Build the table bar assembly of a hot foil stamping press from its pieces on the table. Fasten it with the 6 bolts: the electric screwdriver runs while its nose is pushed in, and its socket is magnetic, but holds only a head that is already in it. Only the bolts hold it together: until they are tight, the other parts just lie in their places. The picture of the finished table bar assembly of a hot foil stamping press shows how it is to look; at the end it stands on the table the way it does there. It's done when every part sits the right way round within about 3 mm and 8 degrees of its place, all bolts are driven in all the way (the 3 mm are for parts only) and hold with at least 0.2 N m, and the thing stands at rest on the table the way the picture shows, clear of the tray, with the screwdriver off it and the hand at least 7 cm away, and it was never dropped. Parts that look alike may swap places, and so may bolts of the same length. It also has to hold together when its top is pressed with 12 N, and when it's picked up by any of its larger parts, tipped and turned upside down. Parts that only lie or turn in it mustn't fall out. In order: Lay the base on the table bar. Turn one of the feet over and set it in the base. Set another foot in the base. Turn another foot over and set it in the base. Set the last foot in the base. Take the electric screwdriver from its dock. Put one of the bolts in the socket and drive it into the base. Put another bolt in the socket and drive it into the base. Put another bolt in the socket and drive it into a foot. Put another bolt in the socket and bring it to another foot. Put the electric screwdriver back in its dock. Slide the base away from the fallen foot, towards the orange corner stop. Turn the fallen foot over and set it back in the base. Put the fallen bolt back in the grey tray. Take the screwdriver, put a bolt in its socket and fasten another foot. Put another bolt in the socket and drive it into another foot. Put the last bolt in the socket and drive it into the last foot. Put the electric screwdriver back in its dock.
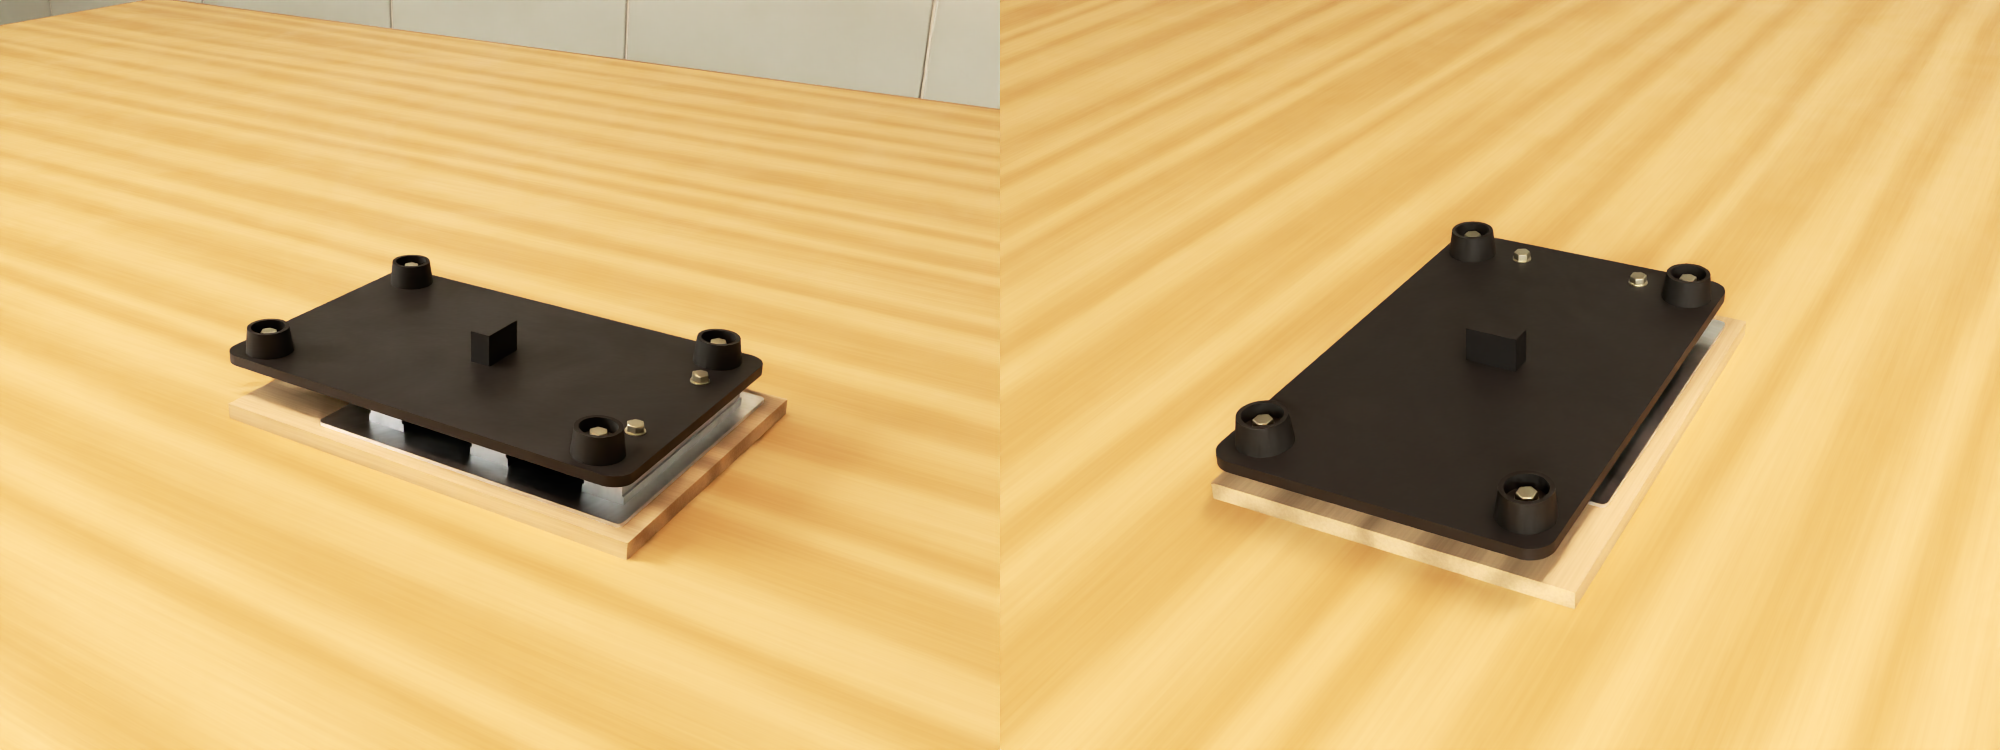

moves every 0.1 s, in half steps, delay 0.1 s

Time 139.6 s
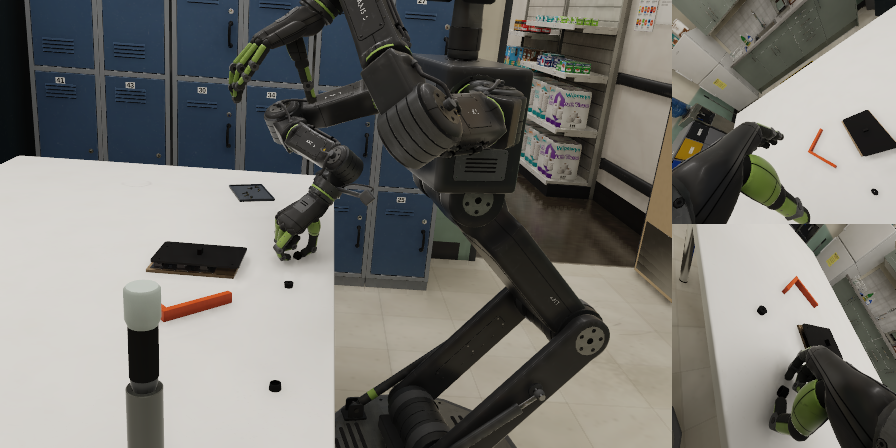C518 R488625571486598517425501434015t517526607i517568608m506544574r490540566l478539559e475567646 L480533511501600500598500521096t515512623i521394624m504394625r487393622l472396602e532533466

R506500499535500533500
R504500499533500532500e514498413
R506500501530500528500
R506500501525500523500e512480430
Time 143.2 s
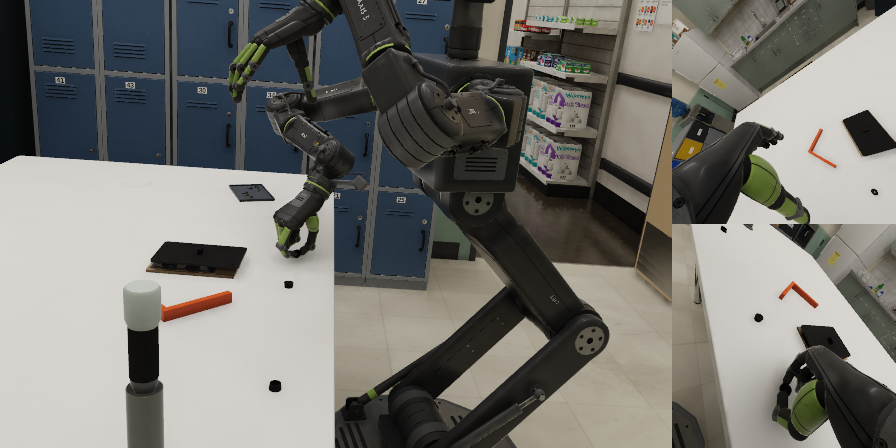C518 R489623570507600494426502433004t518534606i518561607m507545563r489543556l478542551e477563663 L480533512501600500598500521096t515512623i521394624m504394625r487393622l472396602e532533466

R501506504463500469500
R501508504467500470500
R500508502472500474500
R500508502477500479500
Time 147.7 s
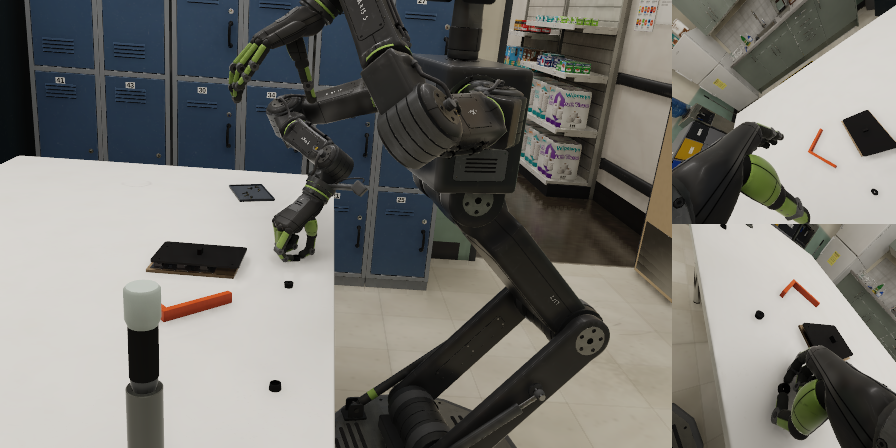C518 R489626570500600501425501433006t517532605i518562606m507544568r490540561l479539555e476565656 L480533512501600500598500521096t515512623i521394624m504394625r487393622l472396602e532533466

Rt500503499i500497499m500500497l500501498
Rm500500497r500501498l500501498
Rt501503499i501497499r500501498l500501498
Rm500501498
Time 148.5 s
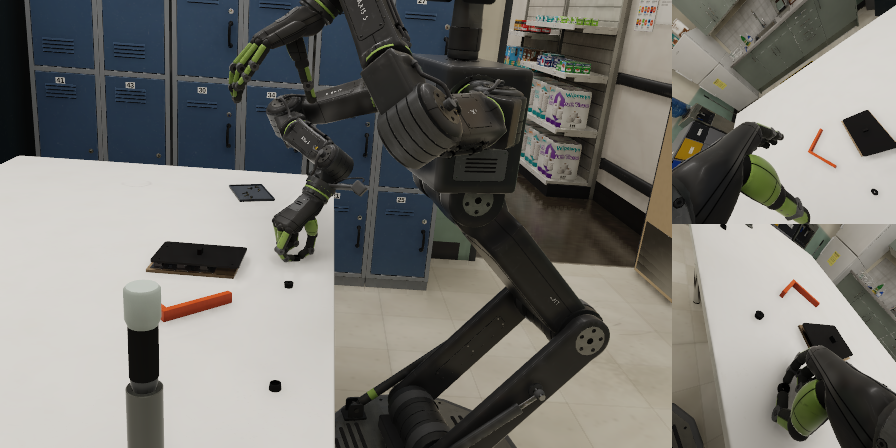C518 R489626570500600501425501433005t518533605i518561607m507545563r490542557l478542551e476565657 L480533512501600500598500521096t515512623i521394624m504394625r487393622l472396602e532533466

R500500502
hold
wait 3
R500496502
R500486500
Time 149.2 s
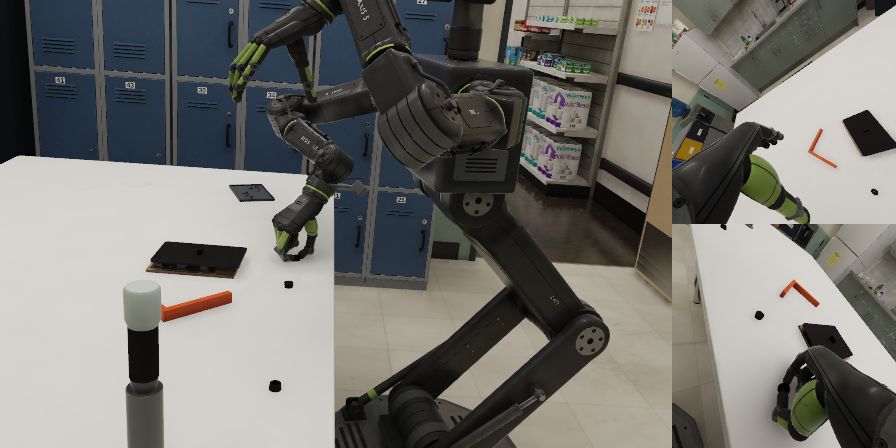C518 R489626570500600501426501433005t518533606i518561607m507545563r489543556l478542551e476565657 L480533512501600500598500521096t515512623i521394624m504394625r487393622l472396602e532533466

R498474498i501495498
R492464497
R479460495
R460462486e490462499
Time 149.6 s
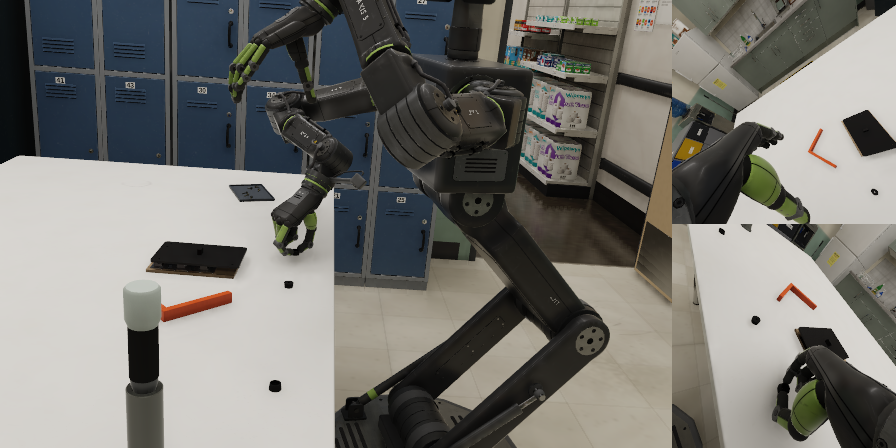C518 R487621570500600501426501433005t518533606i518561607m507545563r489543556l478542551e475562656 L480533512501600500598499521096t515512623i521394624m504394625r487393622l472396602e532533466

R441466480
R428470474
R421476469
R418478465e491474479
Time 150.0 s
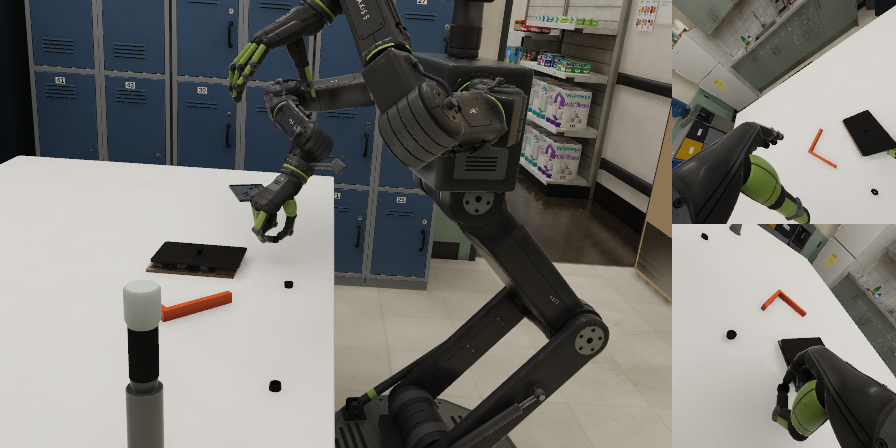C518 R473613565500600501425501433005t518533606i518561607m507545563r489543556l478542551e473553655 L480533512501600500598500521096t515512623i521394624m504394625r487393622l472396602e532533466

R418482465
R414482466
R412486466
R413496470e497492464
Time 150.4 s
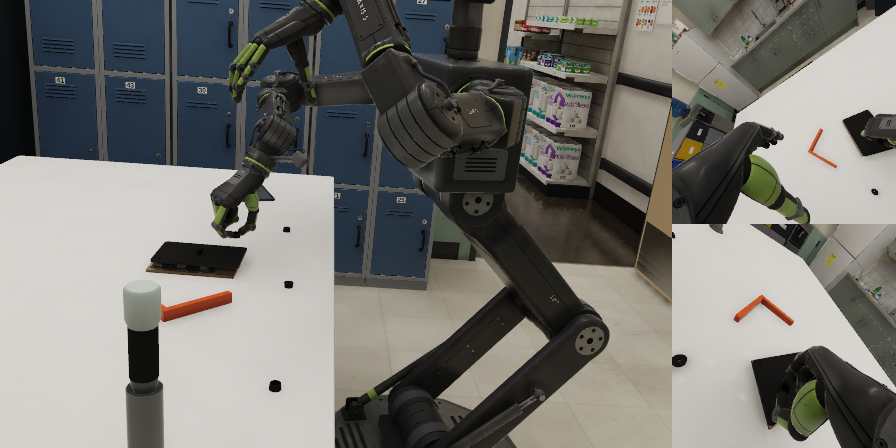C518 R456610558501600501426501433005t518533606i518561607m507545563r489543556l478542551e471550650 L480533511501600500598500521096t515512623i521394624m504394625r487393622l472396602e532533466

R415502472498500500500
R417502469
R425504470
R438506477
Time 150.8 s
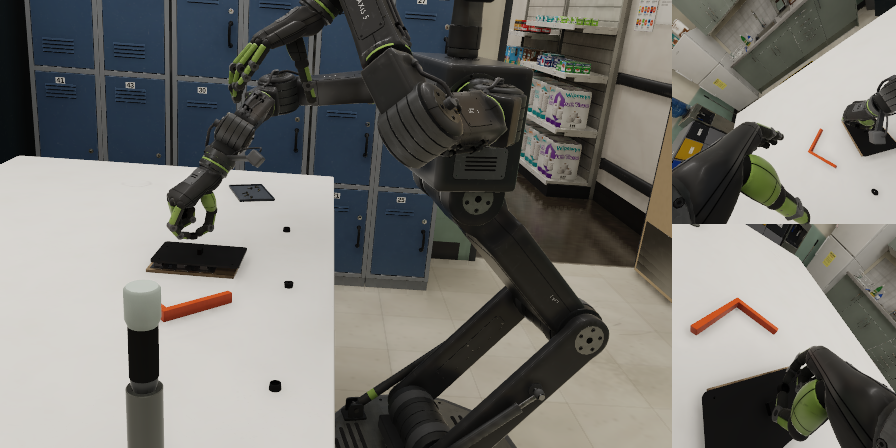C518 R435610549501600500426501433005t518533606i518561607m507545563r489543556l478542551e471550638 L479533511501600500598500521096t515512623i521394624m504394625r487393622l472396602e532533466

R453508484
R469514492
R481514497
R492506501
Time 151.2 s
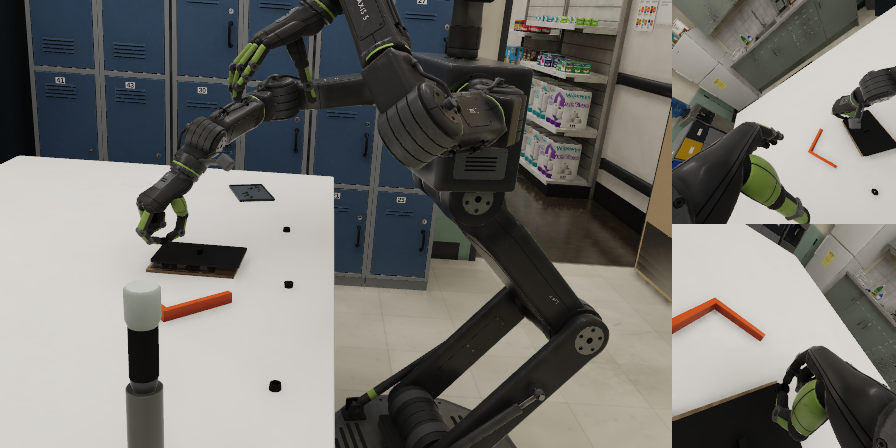C518 R425613546501600500426501433005t518533606i518561607m507545563r489543556l478542551e472551633 L480533511501600500598500521096t515512623i521394624m504394625r487393622l472396602e532533466

hold
hold
hold
hold
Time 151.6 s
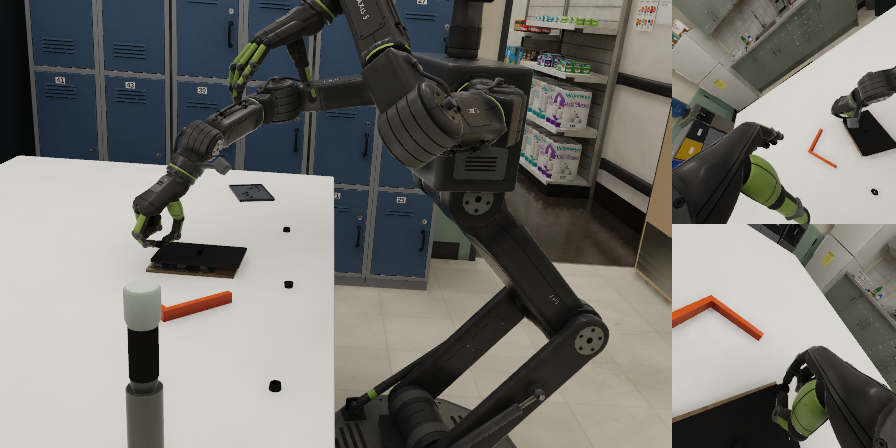C518 R424614546501600500426500433005t518533606i518561607m507545563r489543556l478542551e472552632 L480533512501600500598500521096t515512623i521394624m504394625r487393622l472396602e532533466

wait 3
R500500502
R500512502
R500522500
R500522502e501508492
R500516502
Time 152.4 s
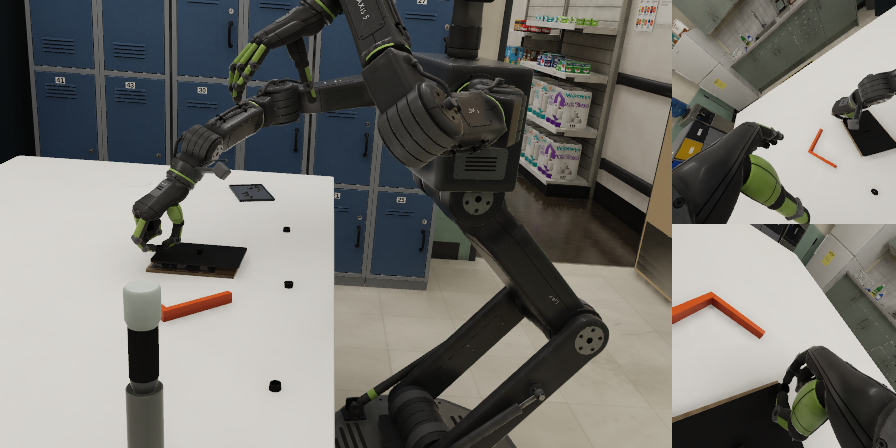C518 R424617546501600500426500433005t518533606i518561607m507545563r489543556l478542551e472554631 L480533512501600500598500521096t515512623i521394624m504394625r487393622l472396602e532533466

R500508502
R502506502
R502506502
R502504502
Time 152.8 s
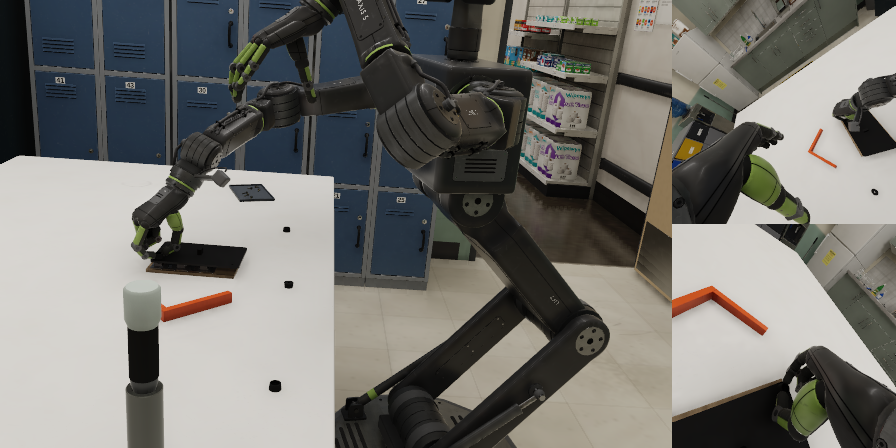C518 R424620546501600500426500433005t518533606i518561607m507545563r489543556l478542551e472555631 L480533511500600500598500521096t515512623i521394624m504394625r487393622l472396602e532533467

R503502504
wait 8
Rt500507498i501493497m500500501r500500501l500500501
Rt501514494i502487493m500500502l501499501
R505502503t502521488i504481488
Rt503522487i505480487m500500499
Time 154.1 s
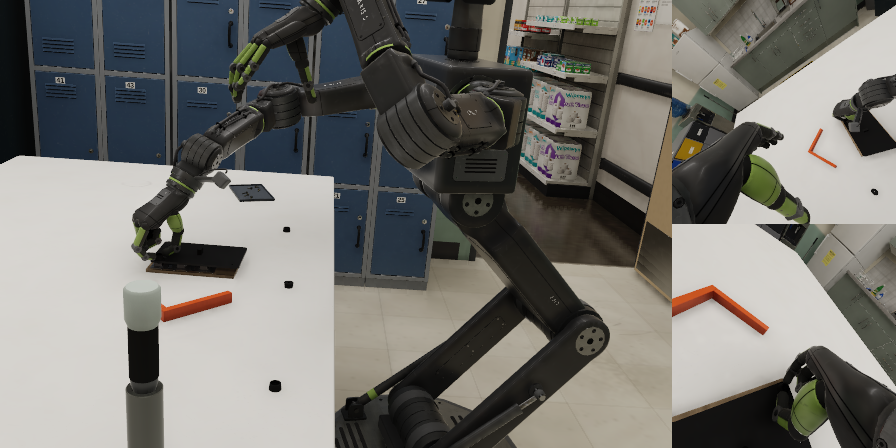C518 R424620546500600500426500433004t517533606i518561607m507545564r490543557l478541552e473555631 L480533511501600500598500521096t515512623i521394624m504394625r487393622l472396602e532533467

Rt502516491i503485491m500500499
Rt501505498i501495498l500501500
Rt500498500i499501500m500500501
Rt500496500i498503500
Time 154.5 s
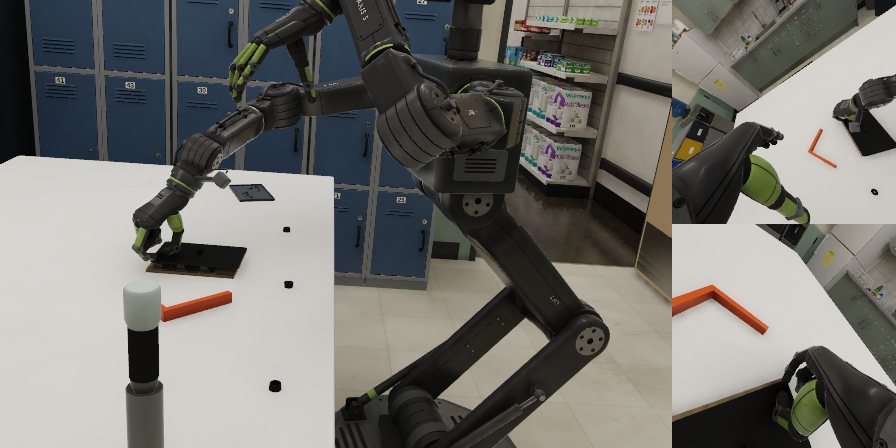C518 R424620546500600500426500433004t517534606i519561607m507545564r490543557l478542552e473555631 L480533512501600500598500521096t515512623i521394624m504394625r487393622l472396602e532533467

R503502504i499503500
hold
Rt500495500i499505500m500500501r500499501l500499501
Rt500494501i499506501m500499505r500498504l500498504
Ri499506501m500499507r500499505l501498505
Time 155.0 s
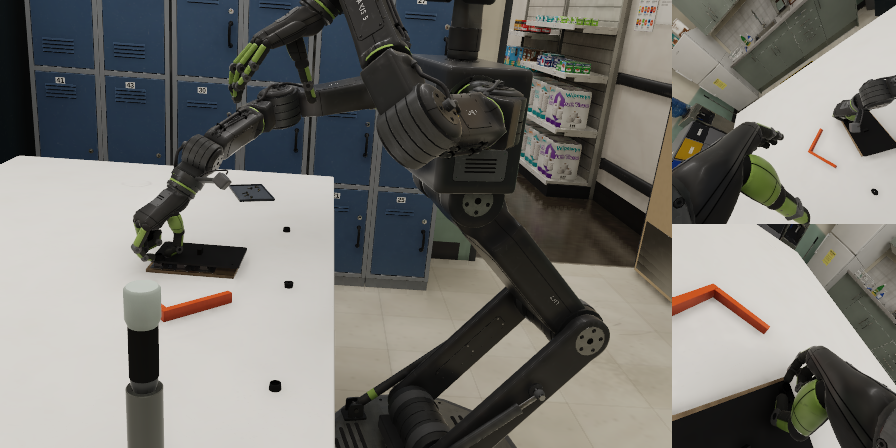C518 R424621546501600500426500433012t517528606i518566607m507545565r490542558l478541553e473555631 L480533511501600500598500521096t515512623i521394624m504394625r487393622l472396602e532533467

Rt500498500i499504501m500499507r500499506l501498505
R502494502r500499505l500499504
R503480504i500499500m500500502
R507466509t499500501i500498500
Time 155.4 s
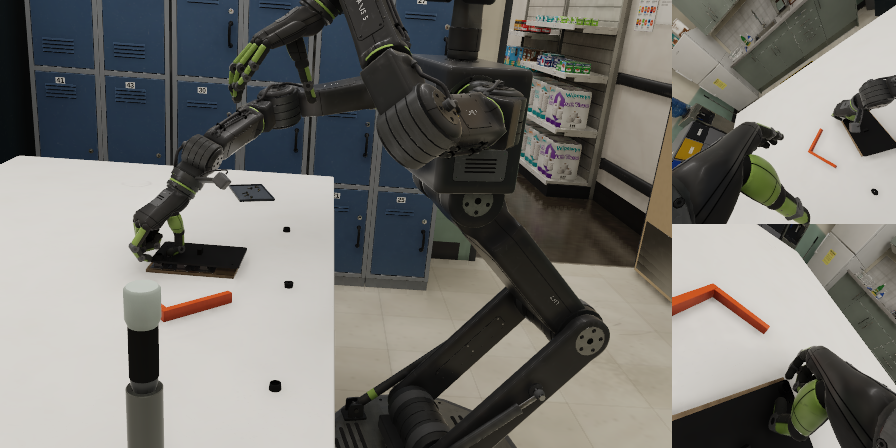C518 R424620546501600500426501433017t517525606i517570608m507543573r490540564l479539558e473555631 L480533511501600500598500521096t515512623i521394624m504394625r487393622l472396602e532533467

R522462525500498500500m500500501
R536464541500496500500t500501500i500499500
R547472558500496500500e494478572
R554480569500496500500
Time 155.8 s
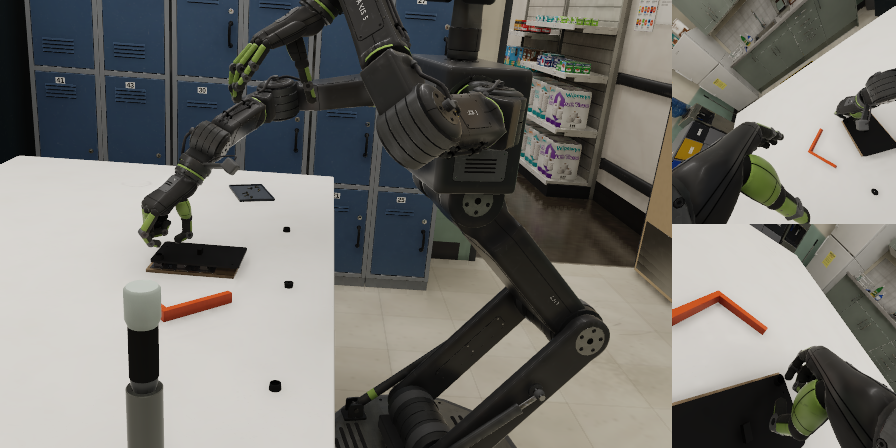C518 R430612552500600500427500432016t517525607i517568608m507543574r490540566l479539559e471550644 L480533511501600500598500521096t515512623i521394624m504394625r487393622l472396602e532533467

R559486574500494500500
R561488576500494498500
R559488576502494498500
R559490576502494498500e520488580
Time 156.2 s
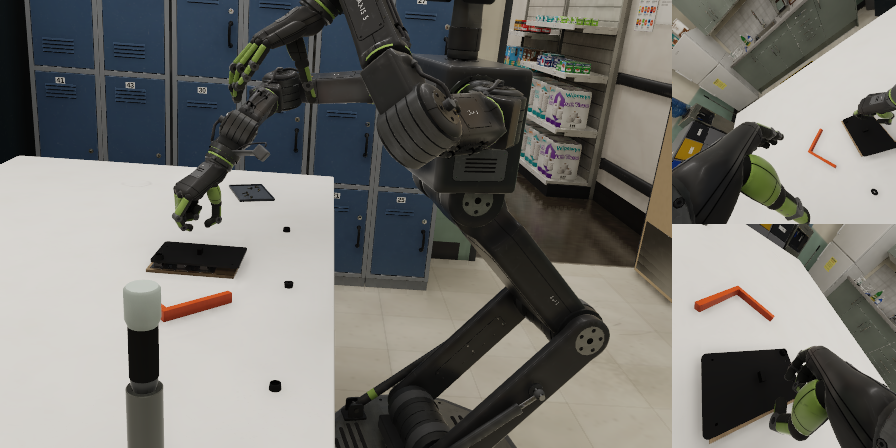C518 R441610566500600500429500430015t517526606i517568608m507543574r490540566l479539559e473549658 L480533512501600500598500521096t515512623i521394624m504394625r487393622l472396602e532533466

R559494574500494498500
R561498574500494498500
R562504578502494500500
R560510578502494500500
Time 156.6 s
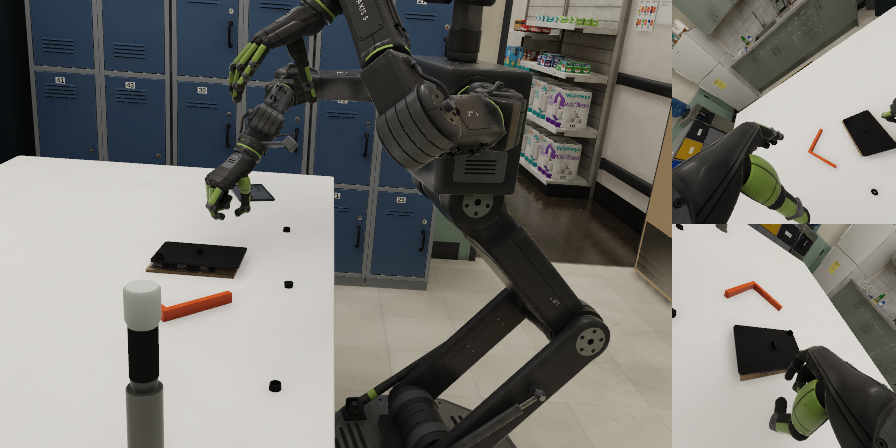C518 R454609582500600500432500427015t517526606i517568608m507543574r490540566l479539559e478547676 L480533512500600500598500521096t515512623i521394624m504394625r487393622l472396602e532534467

R557514575500494498500e547498572
R557516571500494498500
R554516569
R550512564500496500500
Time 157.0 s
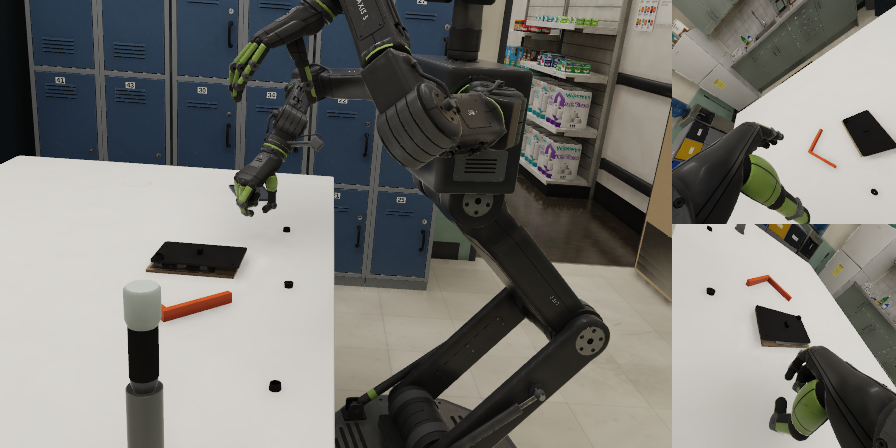C518 R468612600500600500435500424015t517526606i517568608m507543574r490540566l479539559e492548696 L480533512501600500598500521096t515512623i521394624m504394625r487393622l472396602e532534467

R546510556500494500500
R541510547
R531506536502498500500
R522504525502498498500
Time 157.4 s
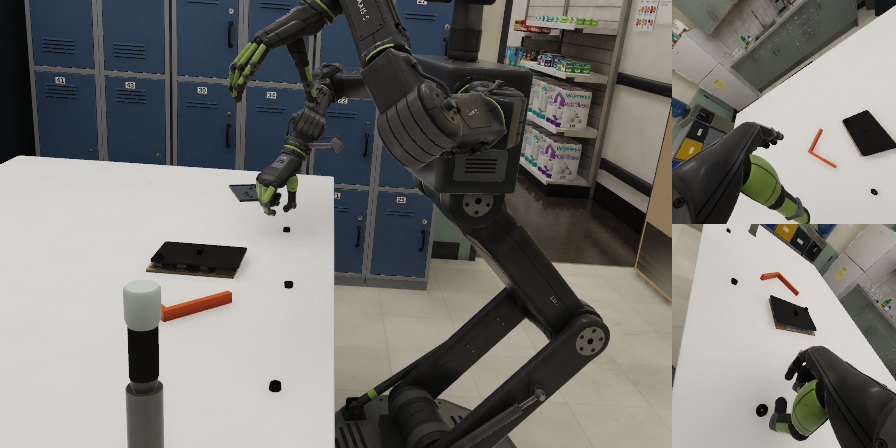C518 R477614611500600500437500422015t517526606i517568608m507543574r490540566l479539559e501548704 L480533512501600500598500521096t515512623i521394624m504394625r487393622l472396602e532534467

R512502512
hold
hold
hold
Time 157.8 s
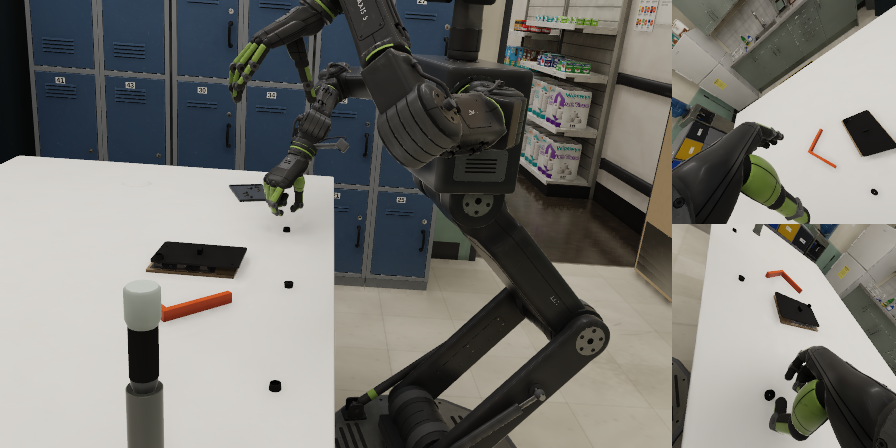C518 R480615614501600500438501421015t517526606i517568608m507543574r490540566l479539559e505547707 L479533512501600500598500521096t515512623i521394624m504394625r487393622l472396602e532534467

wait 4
R502502500
R502520500
R504534499
R502534500
